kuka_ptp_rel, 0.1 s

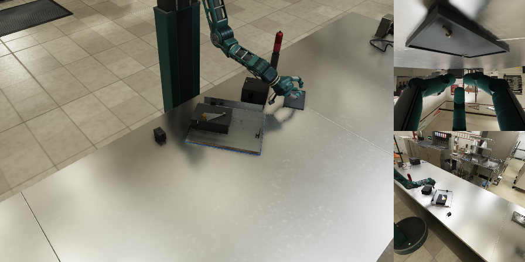R joints 4 19 70 34 -48 -132, 592 138 66, 24 86 -46, -77 45 45, 16, tips 0 -16 152, 14 8 153, -14 8 153. Torso joints 682. Base. Camera 1154 -1002 932, -54 48 -69, 67 74 0

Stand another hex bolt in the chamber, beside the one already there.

GRIP(16.0)
